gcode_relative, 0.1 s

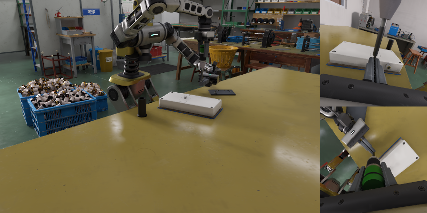R 421 0 258, 0 0 -100, 87 -50 0, 37. L 420 9 94, 0 -100 -7, -100 0 0, 2. Base. Camera 976 -1280 490, -51 78 -36, 84 54 0

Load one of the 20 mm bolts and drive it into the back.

T1 G91 G1 X0.1 Y0.0 Z-0.5 A0.0 B0.0 C0.0 S26.5
T2 G91 G1 X0.0 Y0.0 Z0.0 A0.0 B0.0 C0.0 S0.0
